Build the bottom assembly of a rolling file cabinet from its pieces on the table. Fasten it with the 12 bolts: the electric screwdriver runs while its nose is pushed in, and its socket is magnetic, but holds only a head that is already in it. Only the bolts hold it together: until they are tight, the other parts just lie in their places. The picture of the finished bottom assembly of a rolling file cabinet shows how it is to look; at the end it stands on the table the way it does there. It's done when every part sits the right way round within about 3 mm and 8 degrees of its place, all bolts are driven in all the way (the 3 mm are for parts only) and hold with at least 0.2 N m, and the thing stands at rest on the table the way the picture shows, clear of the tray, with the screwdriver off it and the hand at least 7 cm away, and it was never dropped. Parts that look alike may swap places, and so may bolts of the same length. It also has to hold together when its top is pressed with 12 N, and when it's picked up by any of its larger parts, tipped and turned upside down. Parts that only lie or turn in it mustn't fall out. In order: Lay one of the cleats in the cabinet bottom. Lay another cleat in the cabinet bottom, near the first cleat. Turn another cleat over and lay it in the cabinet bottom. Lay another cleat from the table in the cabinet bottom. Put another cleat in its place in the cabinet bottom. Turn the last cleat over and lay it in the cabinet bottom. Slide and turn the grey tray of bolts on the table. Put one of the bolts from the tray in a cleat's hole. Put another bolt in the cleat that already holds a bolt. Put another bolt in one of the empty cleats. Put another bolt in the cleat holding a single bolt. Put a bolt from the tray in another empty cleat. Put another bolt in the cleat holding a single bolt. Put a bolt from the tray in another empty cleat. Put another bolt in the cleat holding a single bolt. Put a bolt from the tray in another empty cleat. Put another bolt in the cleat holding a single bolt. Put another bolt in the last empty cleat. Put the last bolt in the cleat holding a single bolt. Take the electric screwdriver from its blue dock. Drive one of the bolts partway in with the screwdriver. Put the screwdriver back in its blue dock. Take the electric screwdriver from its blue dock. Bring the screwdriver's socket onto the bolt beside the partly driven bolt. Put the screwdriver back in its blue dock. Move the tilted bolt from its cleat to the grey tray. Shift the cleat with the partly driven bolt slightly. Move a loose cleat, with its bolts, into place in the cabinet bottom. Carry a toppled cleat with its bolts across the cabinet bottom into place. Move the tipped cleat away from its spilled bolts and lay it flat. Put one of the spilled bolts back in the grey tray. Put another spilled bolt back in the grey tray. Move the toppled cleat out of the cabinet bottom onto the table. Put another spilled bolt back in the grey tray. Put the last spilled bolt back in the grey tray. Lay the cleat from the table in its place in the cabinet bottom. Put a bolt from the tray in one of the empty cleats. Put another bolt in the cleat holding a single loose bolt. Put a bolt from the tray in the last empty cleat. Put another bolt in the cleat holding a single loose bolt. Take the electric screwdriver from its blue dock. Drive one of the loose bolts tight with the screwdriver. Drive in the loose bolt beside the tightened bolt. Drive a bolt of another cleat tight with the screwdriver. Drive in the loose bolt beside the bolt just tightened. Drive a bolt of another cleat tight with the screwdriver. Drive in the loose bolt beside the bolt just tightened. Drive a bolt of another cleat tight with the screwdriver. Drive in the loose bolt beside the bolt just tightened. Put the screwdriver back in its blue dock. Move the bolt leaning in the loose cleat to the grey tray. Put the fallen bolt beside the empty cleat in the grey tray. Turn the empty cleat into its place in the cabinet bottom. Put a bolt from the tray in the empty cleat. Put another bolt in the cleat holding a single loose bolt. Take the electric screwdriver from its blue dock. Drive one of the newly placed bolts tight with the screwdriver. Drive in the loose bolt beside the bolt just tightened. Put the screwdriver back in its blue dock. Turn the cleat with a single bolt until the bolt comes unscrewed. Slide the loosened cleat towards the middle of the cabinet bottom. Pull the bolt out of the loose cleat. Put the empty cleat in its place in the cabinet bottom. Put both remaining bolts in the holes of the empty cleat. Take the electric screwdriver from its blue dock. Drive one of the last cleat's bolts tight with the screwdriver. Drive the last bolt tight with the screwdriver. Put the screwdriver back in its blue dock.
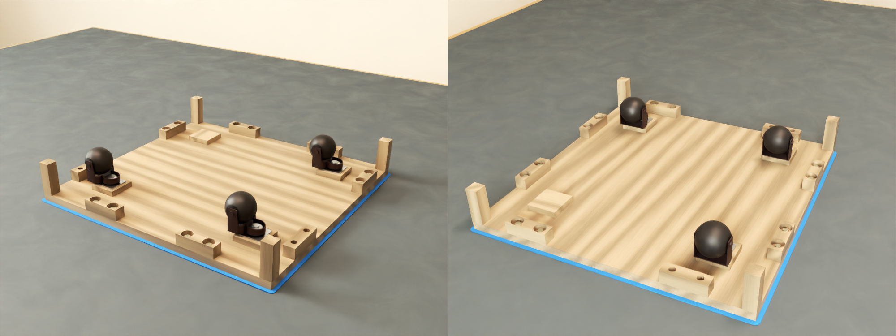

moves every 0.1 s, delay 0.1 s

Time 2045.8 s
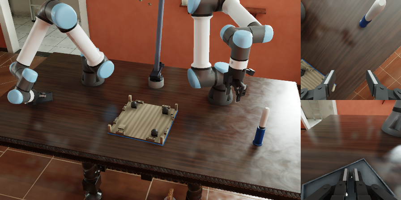C534 R336763653515550585598500482011 L595697547500600501542501409062

R499500500500500500489
hold
R500500500
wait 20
R500499500
R500496500
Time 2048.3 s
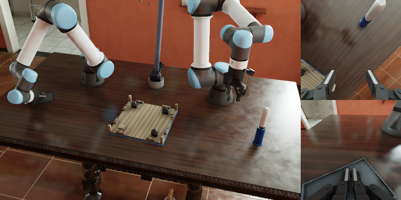C534 R335763653515550585598500482006 L595697547500600501542501409062

R502493499499499500500
R506490498497498500500
R513488497495495501500
R522487495493493501500
R531486493490490501500
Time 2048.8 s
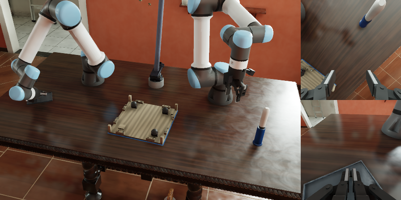C534 R339758652510555583599500487006 L595697547500600501542501409062

R538488492488488500500
R540490492487487500500
R541490491486487499500
R540490490486487499500
R540491491486487498500
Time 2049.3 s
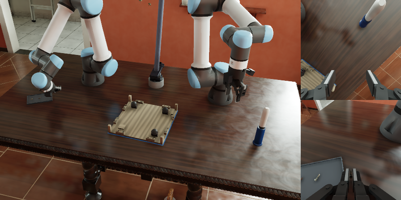C534 R360752647492572569599500511006 L595697547501600501542501409062

R541492491486487497500
R541493490486487496500
R540495490487487495500
R541495490487487494500
R542496489487487493500
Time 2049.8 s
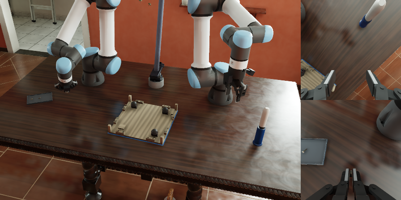C534 R382748641482587545593501536006 L595697547500600501542501409062

R542497489488487493500
R543498490488487493500
R543498490488487492500
R544499490488487491500
R544500490489487490500
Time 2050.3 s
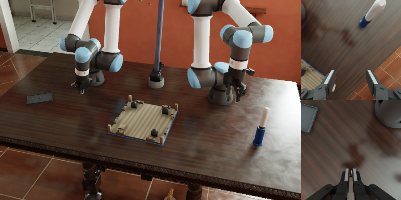C534 R406746636484597520581501558006 L595697547500600501542501409062

R543502491489487489500
R542503491490487489500
R543503491490486489500
R543503490491487489500
R543503490491487488500
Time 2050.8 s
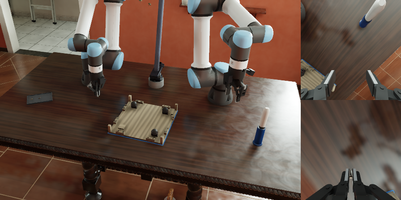C534 R429747631499600499564501577006 L595697547500600501542501409062

R543504491492487487500
R543504490493486487500
R543505490493486487500
R540505490494488487500
R535505492495490488500
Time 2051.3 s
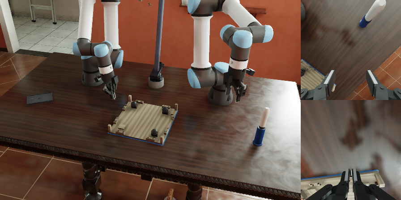C534 R452750626522597489543501590006 L595697547500600501542501409062

R527504493497491490500
R518503495498494493500
R510501497499497495500
hold
hold
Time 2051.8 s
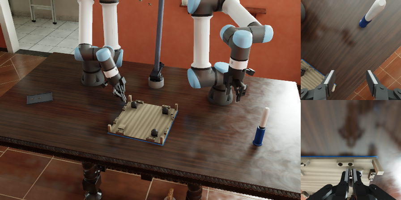C534 R463751623535593488532500595006 L595697547500600501542501409062

hold
R500501500
hold
hold
hold
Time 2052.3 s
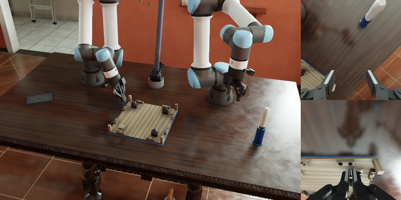C534 R463751623536593488532500595006 L595697547500600501542501409062

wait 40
R500501500
R500504500
R500506499
R501506499
R501506499
R500506499
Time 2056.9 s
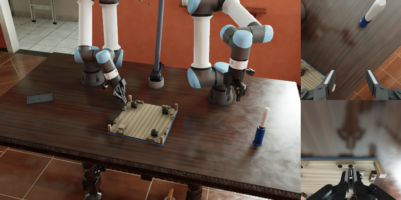C534 R463754623536593488532500595006 L595697547500600501542501409062

R499506500
R500505500
R500505500
R500506500
R500506499
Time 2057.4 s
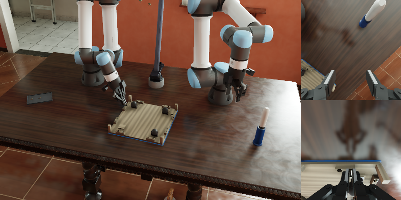C534 R463757623536593488532500595006 L595697547500600501542501409062

R500506499
R500504501
R500500500
hold
hold
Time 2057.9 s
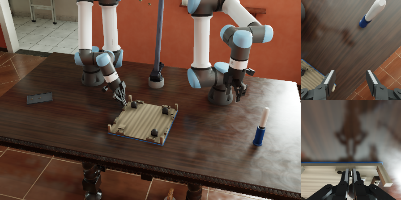C534 R463758622536593488532500595006 L595697547500600501542501409062

hold
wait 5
R500500501
R499501502
R499501500
R499500499
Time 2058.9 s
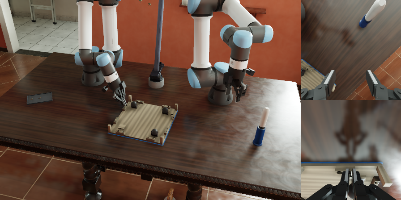C534 R463758623536593488532500595006 L595697547500600501542501409062

R500500498
hold
R501500499
R502500500
R502500501
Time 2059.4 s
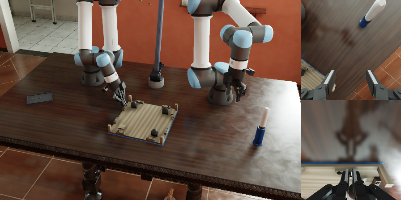C534 R463758622536593488532500595006 L595697547500600501542501409062

R501500502
R499500502
R498500501
R499500500
R500500499
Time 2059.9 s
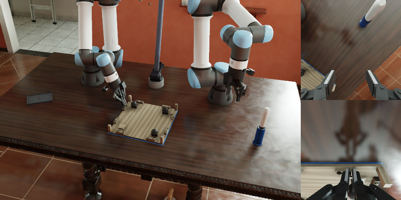C534 R463758623536593488532500595006 L595697547500600501542501409062

R501501499
R500502499
R500501500
R500500501
hold
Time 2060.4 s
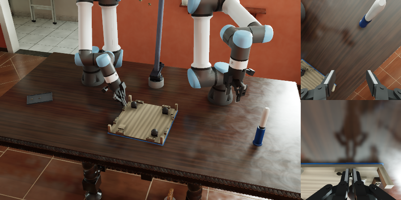C534 R463758623536593488532500595006 L595697547500600501542501409062

hold
hold
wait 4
R500500500500500500515
R500500500500500500505
hold
